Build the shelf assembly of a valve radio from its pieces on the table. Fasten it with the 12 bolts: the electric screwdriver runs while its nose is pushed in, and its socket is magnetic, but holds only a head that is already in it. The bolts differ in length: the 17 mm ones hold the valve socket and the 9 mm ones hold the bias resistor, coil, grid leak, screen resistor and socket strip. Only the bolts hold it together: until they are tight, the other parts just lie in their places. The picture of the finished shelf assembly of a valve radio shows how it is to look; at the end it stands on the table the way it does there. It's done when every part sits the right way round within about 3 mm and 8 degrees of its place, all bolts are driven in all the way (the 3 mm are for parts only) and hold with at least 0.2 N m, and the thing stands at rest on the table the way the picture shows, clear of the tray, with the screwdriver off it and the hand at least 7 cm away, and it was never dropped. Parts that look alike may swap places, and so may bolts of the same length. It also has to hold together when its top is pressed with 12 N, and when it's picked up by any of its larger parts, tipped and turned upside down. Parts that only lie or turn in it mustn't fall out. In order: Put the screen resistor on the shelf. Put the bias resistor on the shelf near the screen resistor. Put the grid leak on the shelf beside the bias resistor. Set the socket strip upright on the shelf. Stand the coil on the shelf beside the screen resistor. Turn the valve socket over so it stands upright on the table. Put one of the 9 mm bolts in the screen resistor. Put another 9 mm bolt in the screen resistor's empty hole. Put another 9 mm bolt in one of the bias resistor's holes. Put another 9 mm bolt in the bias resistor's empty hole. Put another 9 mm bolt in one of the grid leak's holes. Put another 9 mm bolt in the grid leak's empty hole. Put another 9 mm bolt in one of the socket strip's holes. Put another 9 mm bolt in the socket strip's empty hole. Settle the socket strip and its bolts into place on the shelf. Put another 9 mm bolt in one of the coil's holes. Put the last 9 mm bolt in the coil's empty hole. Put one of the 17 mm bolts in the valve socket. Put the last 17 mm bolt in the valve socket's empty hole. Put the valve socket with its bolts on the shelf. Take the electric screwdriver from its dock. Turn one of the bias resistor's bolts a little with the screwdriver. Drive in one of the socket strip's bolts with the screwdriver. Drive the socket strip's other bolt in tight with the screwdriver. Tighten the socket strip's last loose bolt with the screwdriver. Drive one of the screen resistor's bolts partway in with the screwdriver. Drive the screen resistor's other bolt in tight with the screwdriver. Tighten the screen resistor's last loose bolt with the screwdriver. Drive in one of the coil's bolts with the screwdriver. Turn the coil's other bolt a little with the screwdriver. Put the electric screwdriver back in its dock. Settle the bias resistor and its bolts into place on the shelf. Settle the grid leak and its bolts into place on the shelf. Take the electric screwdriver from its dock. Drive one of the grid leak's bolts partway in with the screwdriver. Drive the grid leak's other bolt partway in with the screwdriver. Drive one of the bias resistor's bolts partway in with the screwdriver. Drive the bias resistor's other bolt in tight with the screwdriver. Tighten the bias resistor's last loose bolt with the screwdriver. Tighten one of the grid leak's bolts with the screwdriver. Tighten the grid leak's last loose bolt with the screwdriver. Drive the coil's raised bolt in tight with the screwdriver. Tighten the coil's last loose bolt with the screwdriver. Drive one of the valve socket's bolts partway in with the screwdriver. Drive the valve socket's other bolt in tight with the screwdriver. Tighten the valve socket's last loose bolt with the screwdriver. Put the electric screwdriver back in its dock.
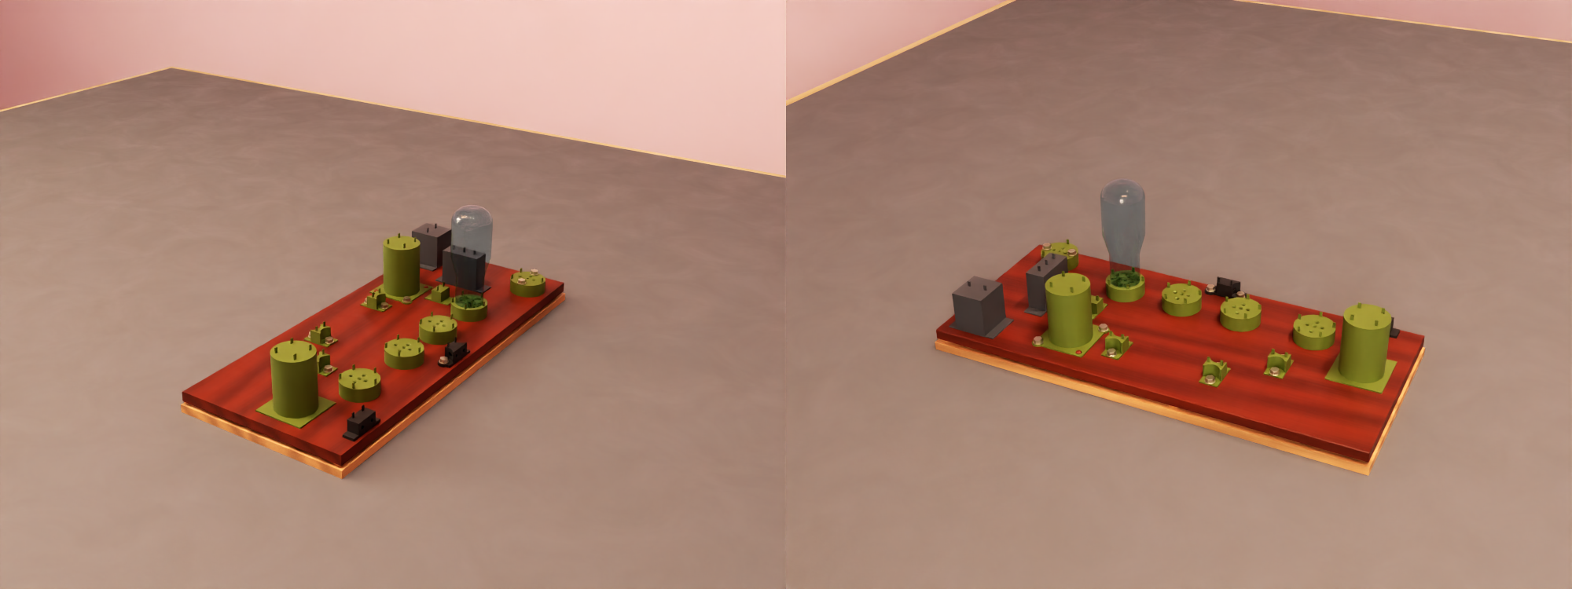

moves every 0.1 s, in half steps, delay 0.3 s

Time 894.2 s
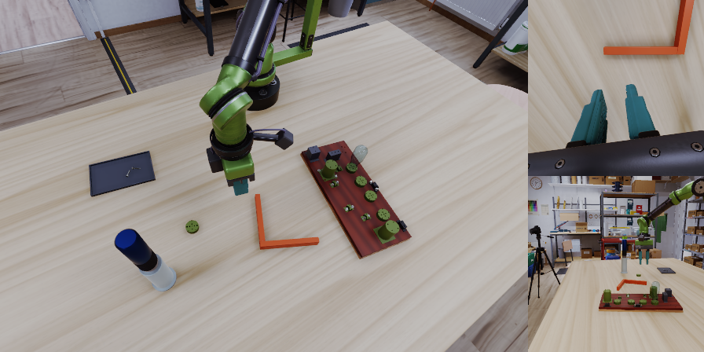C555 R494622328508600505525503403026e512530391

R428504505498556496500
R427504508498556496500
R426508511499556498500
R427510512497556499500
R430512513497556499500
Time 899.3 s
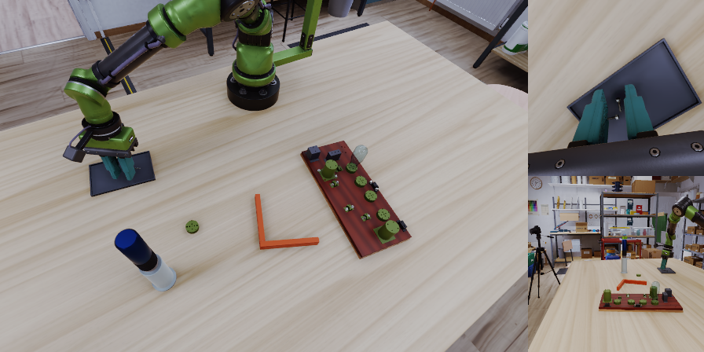C555 R424643344499598483400500505016e490547372

hold
R501504497500496500500
R500510496500492500500
R498512496
R500512500
R501510502
R500506500500500500490
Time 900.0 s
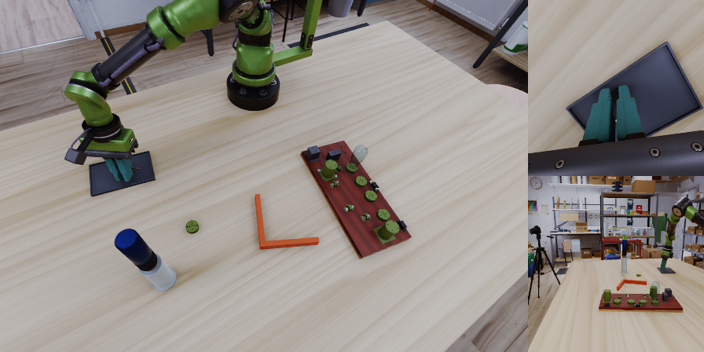C555 R424644343500598483400500501010e489548372

hold
R500502500
hold
hold
hold
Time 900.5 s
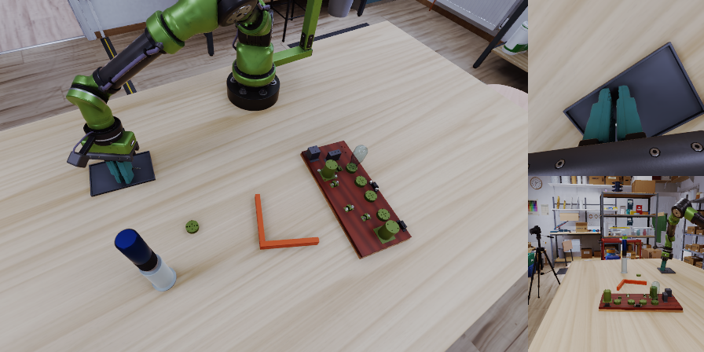C555 R424646343500598483400500501009e488549371

hold
hold
hold
hold
hold
Re493490508
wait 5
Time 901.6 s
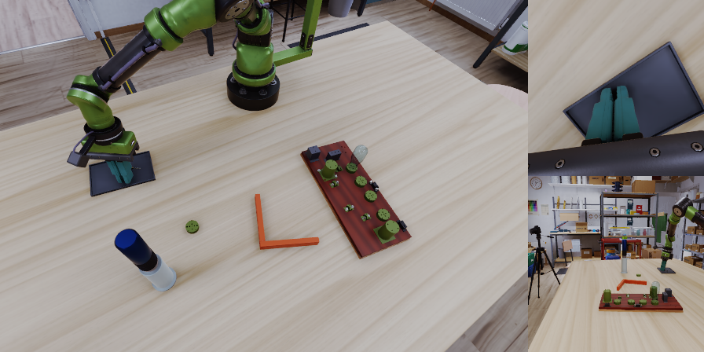C555 R424646343500598483400500501006e487548373

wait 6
R500500500
R504490498498498501500
R507478496496498500500
R518468488487496500500
R534462479477494499500
R552462469470490498500
R564466463462488498500
R570476457457486496500
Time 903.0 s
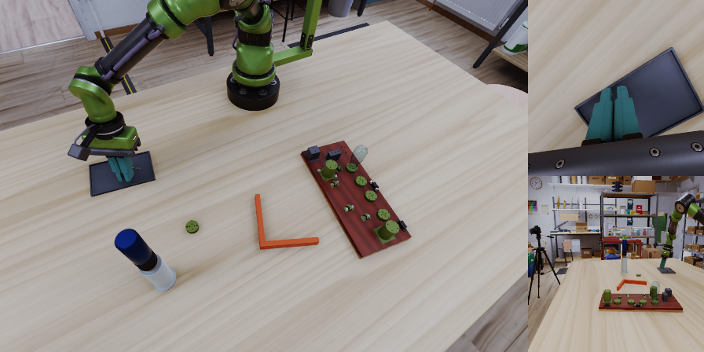C555 R428641341500597476400500498006e489544375

R570482457456486494500
R570486457455486493500
R572488456455486493500
R573490458456486490500
R575492462456486490500
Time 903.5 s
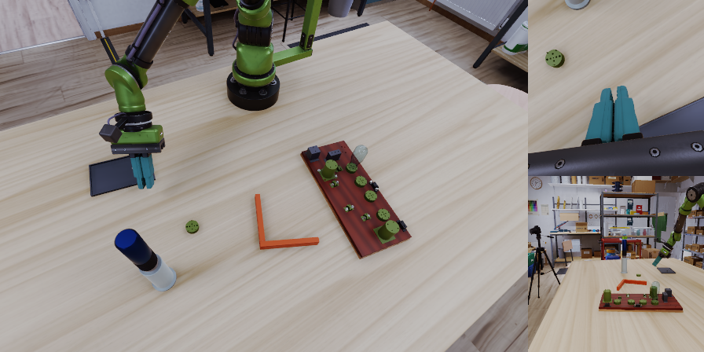C555 R445633331508581442401500487006e490532387

R574496464456486490500
R572500465456486490500
R565504469460486490500
R556508474467488490500
R541510480475492491500
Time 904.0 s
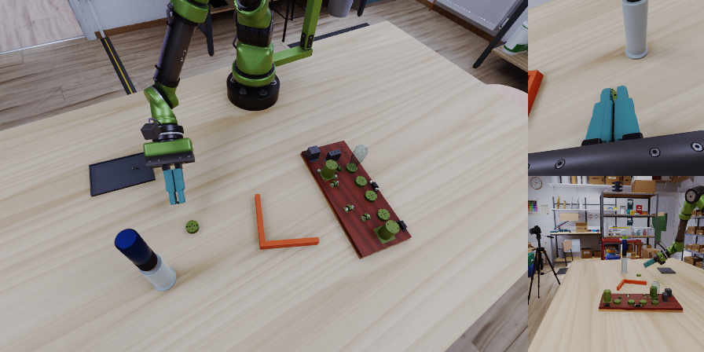C555 R465632320523550416403501474006e487534386

R529512486482494492500
R519512494489496497500
R510512497495498498500
R504508498
hold
